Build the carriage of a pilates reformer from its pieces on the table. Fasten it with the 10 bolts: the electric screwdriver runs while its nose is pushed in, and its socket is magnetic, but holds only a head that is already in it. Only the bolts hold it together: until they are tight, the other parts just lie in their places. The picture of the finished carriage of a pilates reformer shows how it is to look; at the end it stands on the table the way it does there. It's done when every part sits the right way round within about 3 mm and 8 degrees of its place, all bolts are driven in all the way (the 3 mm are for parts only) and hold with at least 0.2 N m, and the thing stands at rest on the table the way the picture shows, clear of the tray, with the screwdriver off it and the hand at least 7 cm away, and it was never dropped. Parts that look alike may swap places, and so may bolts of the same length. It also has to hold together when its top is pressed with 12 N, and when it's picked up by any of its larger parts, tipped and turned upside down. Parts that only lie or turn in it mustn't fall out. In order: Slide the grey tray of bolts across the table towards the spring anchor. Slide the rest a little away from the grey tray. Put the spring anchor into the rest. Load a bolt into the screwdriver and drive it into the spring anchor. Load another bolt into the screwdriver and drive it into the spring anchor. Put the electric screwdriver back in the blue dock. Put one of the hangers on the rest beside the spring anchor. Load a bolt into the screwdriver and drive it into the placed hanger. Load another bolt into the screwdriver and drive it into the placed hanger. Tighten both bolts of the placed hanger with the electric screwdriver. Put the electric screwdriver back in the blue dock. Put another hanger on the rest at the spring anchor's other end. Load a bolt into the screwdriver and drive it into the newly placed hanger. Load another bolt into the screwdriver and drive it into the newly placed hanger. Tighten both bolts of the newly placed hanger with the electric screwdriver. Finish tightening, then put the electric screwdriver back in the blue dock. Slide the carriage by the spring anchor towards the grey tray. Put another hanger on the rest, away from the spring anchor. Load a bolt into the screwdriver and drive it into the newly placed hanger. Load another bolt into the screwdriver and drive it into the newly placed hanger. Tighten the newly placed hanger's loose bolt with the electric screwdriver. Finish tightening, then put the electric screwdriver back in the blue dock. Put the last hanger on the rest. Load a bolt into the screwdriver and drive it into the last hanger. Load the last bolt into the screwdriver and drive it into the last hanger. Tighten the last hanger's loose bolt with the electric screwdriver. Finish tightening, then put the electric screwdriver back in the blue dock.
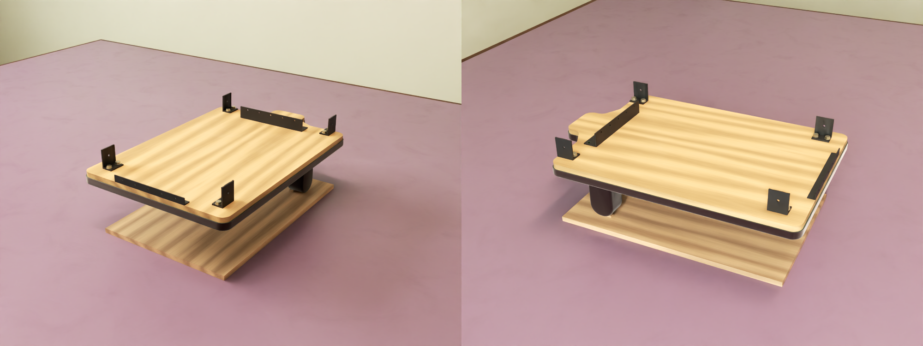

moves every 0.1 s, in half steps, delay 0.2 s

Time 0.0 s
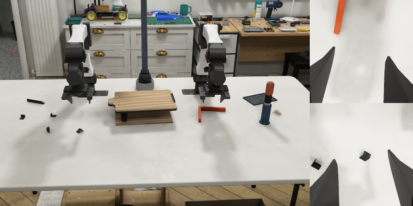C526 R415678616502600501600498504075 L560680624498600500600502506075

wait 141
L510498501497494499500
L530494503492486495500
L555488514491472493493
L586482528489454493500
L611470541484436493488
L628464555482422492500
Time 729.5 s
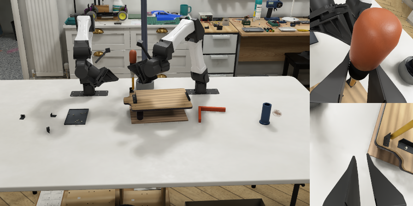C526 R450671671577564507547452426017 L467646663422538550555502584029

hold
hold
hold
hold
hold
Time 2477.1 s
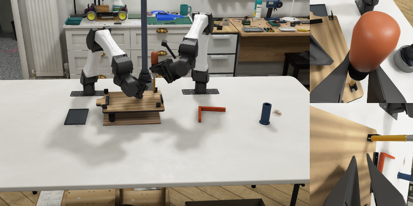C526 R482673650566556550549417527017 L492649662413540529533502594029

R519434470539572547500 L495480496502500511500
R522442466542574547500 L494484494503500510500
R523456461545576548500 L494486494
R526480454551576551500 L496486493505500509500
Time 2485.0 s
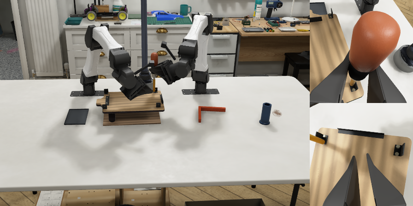C526 R493669634560573533541507409017 L492651661414541530533499595029

L509570495
L509570492
L509570492504500472500
L509572492
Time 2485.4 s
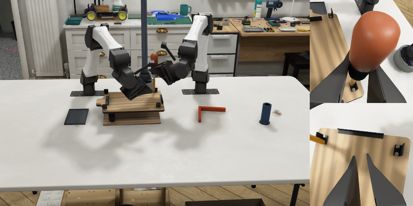C526 R493669634560573533541507409017 L492651661414541530533499594029

hold
L509570495504500472500
hold
L510572494
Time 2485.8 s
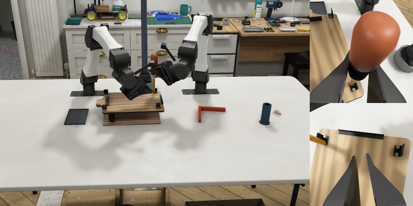C526 R493669634560573533541507409017 L492652661414541531533498595029

hold
L510570497
L510570497
hold
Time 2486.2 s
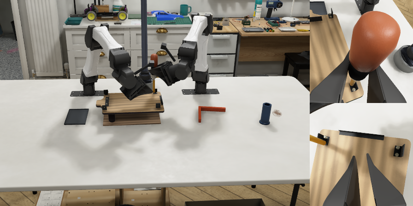C526 R493669634560573533541507409017 L492652660414541531533498595029

hold
hold
hold
L510564497
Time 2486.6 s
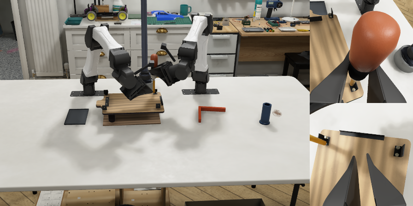C526 R493669633560573533541507409017 L491652660414541531533498595029

L507538500500500481500
L505508504498500492500
L504480507495500503500
L504458511493500511500
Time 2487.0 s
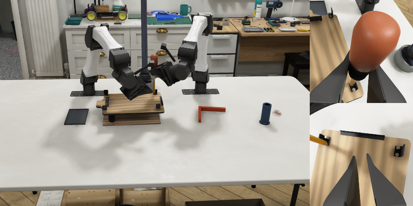C526 R493669633560573533541507409017 L491652660414541531533498594029

L504452511491500512500
L502452511492500514500
L502454511
hold
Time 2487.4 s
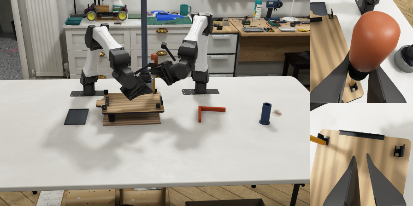C526 R493669633560573533541507409017 L492650661414540530533499595029

hold
hold
hold
hold
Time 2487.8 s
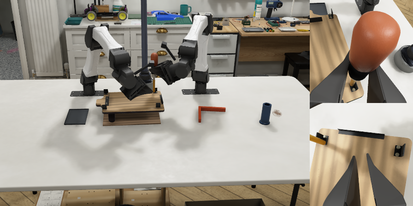C526 R493669633560573533541507409017 L492650661413540530533500594029

hold
hold
hold
hold
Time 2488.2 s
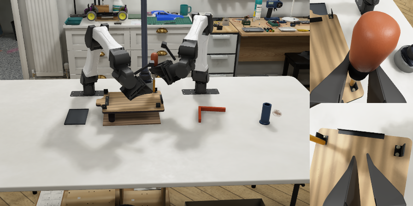C526 R493669633560573533541507409017 L492650661413540530533500594029

hold
hold
hold
hold
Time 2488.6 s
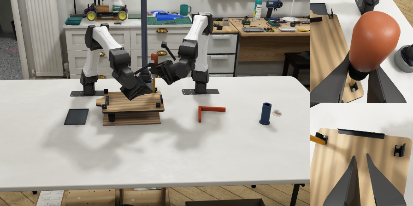C526 R493669633560573533541507409017 L492650661413540530533500595029

hold
hold
hold
hold
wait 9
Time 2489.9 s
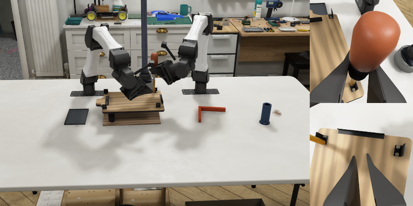C526 R493669633560573533541507409017 L492650661413540530533500595029

hold
hold
hold
hold
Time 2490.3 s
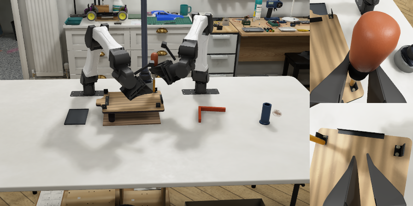C526 R493669633560573533541507409017 L492650661413540530533500595029

hold
hold
hold
hold
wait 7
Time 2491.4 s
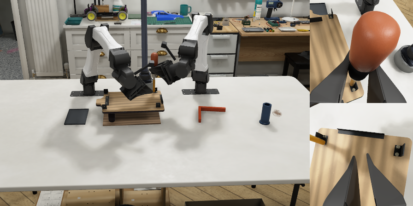C526 R493669633560573533541507409017 L492650661413540530533500595029

hold
hold
hold
hold
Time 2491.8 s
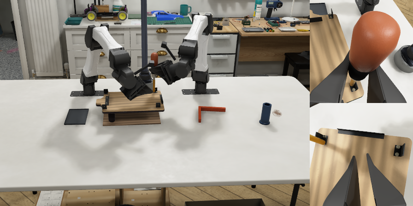C526 R493669633560573533541507409017 L492650661413540530533500595029

hold
hold
hold
hold
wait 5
